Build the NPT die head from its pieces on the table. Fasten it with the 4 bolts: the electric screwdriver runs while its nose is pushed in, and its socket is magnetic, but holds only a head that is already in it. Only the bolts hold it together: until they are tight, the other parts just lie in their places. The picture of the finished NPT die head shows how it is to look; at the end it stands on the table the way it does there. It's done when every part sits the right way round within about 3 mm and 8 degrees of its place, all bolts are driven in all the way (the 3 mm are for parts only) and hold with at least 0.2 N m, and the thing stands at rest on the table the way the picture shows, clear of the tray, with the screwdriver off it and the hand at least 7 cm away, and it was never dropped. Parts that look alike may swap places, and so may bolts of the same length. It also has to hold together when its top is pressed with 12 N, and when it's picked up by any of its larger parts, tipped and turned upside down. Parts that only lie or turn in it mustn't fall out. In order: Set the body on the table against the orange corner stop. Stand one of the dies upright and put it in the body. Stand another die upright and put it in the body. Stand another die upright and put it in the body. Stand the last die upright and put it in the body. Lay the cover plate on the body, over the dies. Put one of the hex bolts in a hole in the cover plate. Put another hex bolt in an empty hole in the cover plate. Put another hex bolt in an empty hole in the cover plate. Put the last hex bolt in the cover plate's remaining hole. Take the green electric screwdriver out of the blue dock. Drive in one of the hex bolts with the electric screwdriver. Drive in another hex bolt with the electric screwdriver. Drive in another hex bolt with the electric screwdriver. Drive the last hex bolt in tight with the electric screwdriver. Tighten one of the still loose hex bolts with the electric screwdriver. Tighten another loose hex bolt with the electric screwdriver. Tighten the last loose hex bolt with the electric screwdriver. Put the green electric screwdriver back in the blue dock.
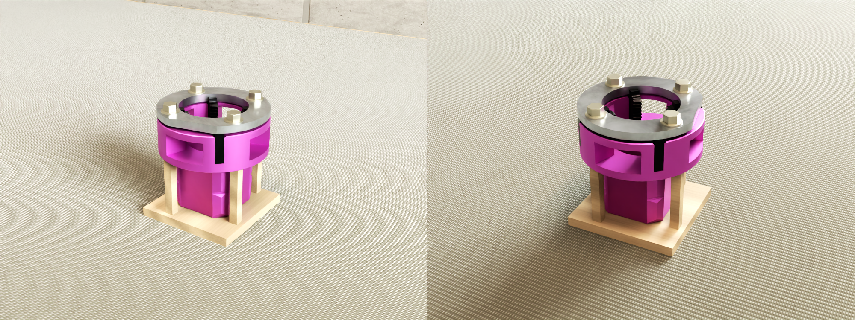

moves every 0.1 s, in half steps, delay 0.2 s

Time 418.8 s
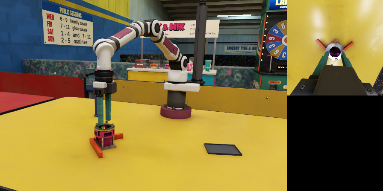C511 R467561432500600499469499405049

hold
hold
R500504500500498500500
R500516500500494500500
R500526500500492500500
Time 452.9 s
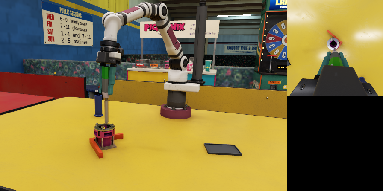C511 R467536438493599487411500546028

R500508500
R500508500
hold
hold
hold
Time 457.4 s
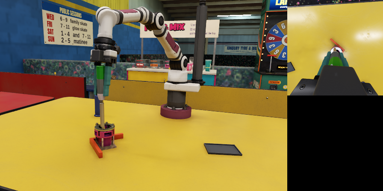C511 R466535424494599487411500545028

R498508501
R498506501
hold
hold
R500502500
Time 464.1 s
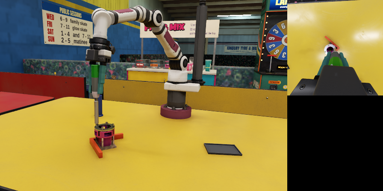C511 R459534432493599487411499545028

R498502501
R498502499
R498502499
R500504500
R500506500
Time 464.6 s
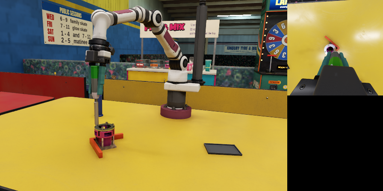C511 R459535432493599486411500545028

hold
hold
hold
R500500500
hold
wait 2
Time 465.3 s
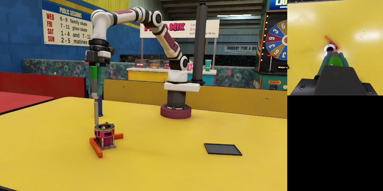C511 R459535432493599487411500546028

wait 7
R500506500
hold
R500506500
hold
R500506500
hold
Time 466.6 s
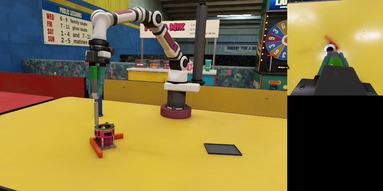C511 R459536432493599487411500546028

R500508500
hold
R499508502
hold
hold
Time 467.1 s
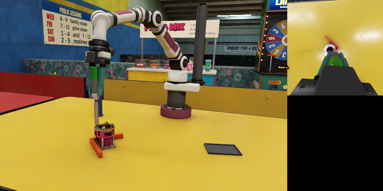C511 R459536432493599487411500545028

R500508500
hold
R500508500
hold
hold
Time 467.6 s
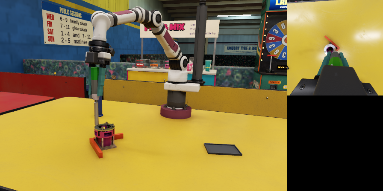C511 R459537432493599487411500546028

hold
hold
hold
hold
hold
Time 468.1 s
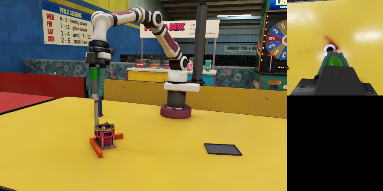C511 R459537432493599487411500546028

hold
hold
hold
hold
R500500500
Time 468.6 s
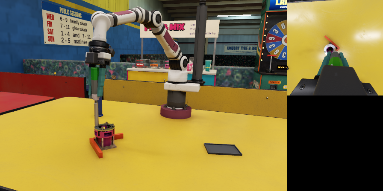C511 R459537432493599487411500546028

R498494501
R498490501
R498482499
R500476500
R502480499
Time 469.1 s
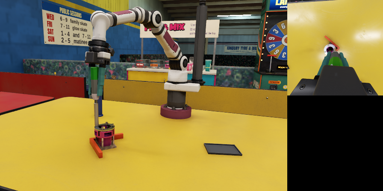C511 R459536432494599487411501546028

R518488497
R537494494
R554496492
R562498493
R550504493
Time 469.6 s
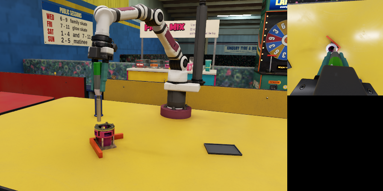C511 R463532431493599487411500546028

R528510496
R513510497
R504508499
R502504501
R503502503
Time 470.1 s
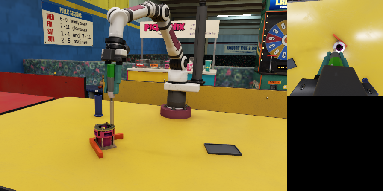C511 R473534430493599487411500546028

R503504505
R500504506
R498504506
R497504503
R496504501
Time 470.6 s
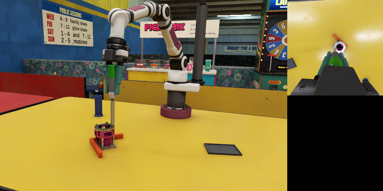C511 R474534430493599486411500545028

R494506498
R497506497
R499504496
R502504494
R503506497
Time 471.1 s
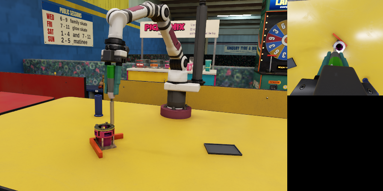C511 R473535430494599487411500546028

R502506499
R502506501
R501508502
R499508502
hold
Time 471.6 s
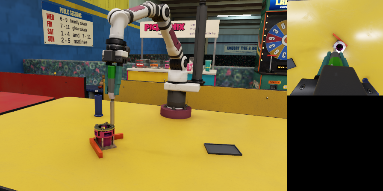C511 R474535430493599487411499545028

R502510501
hold
hold
R501504498
R501500498
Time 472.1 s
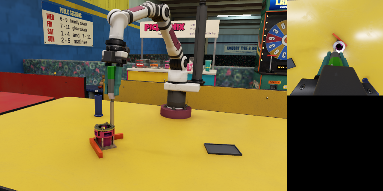C511 R473535430493599487411500546028

hold
hold
hold
hold
hold
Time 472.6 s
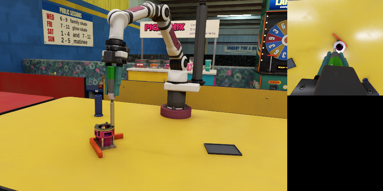C511 R474535430493599487411500546028

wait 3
R500502500
R500504500
R500506500
hold
R501506498
hold
R500506500
R500506500
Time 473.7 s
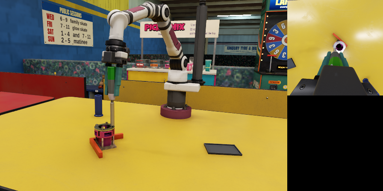C511 R474536430493599488411500546028

R500508500
hold
hold
hold
R500508500
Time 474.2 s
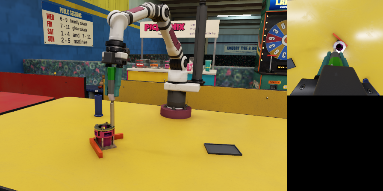C511 R474536430493599487411500545028

hold
hold
R500508500
hold
hold
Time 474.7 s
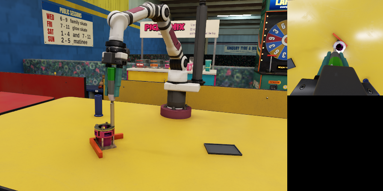C511 R474536430493599487411500545028

hold
hold
hold
hold
hold
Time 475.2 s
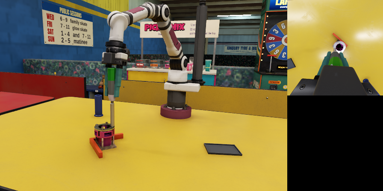C511 R474537430493599487411500545028

hold
hold
hold
hold
hold
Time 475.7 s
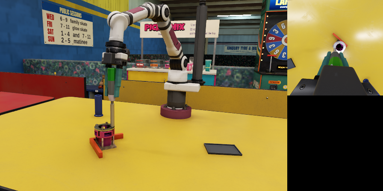C511 R474537430493599487411500545028

hold
hold
hold
hold
hold
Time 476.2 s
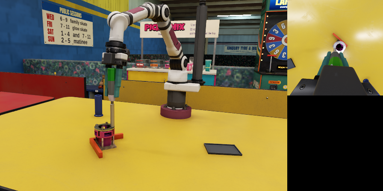C511 R474537430493599487411500545028

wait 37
R498508499
R496510501
R498512501
R498514499
R498512499
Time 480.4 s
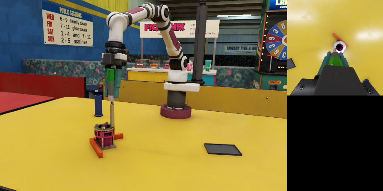C511 R473537431494599487411501546028

hold
R498512499
R498514499
hold
R498514501
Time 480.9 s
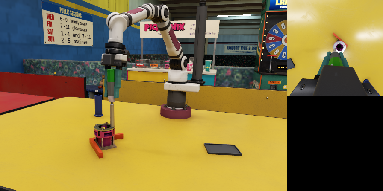C511 R473538430494599487411500546028

hold
R498514499
hold
hold
R498514501
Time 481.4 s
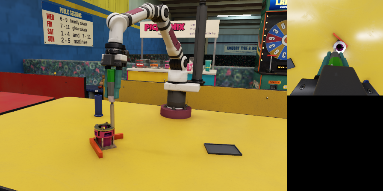C511 R473538430494599487411501545028

hold
hold
hold
hold
hold
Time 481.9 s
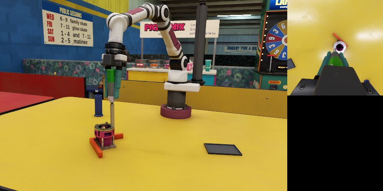C511 R473538431494599487411501545028

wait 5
R500510500
R502504499
R504494499
R502486499
R502482499
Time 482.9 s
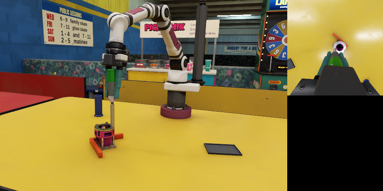C511 R474538430493599487411500546028

R500474500
R491478504
R476484510
R471490513
R471492513
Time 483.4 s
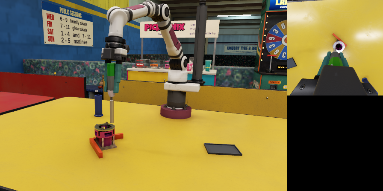C511 R472533431493599487411500545028

R481494509
R491496504
hold
hold
hold
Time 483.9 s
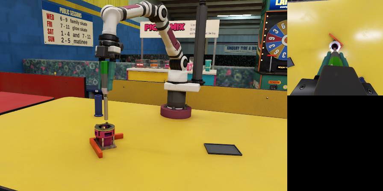C511 R467531433493599487411500545028

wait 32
R488500499
R474502497
R466506497
R464508496
R476512497
R492514498
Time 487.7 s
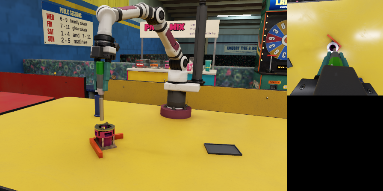C511 R461532432494599487411500545028

R499512498
R500508500
R499506502
R499506502
R498508499
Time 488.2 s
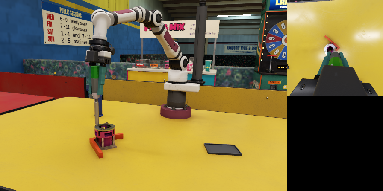C511 R459535432493599487411500545028

R499510498
hold
R502508499
hold
R501504502
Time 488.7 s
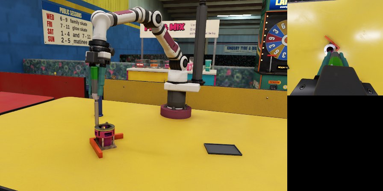C511 R459536432493599487411500546028

hold
R501504504
hold
R499504502
R498504501
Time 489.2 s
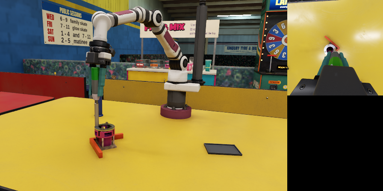C511 R459537432493599486411500546028

R498504499
R500504500
R502504501
R502502501
R500500500
